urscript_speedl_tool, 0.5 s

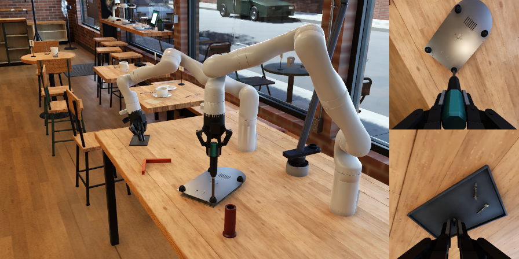R -287 786 2001, 23 96 -15, 54 0 84, 10. L 71 575 1332, 1 100 0, 100 -1 6, 27. Camera 1576, 0 35 94, 100 0 0

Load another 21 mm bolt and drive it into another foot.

speedl(in_tool([-0.001, 0.000, 0.001, 0.00, 0.00, 0.00]), a=5) # right
rq_move(255) # right
speedl(in_tool([0.001, -0.001, 0.001, 0.00, 0.00, 0.00]), a=5) # left
rq_move(203) # left
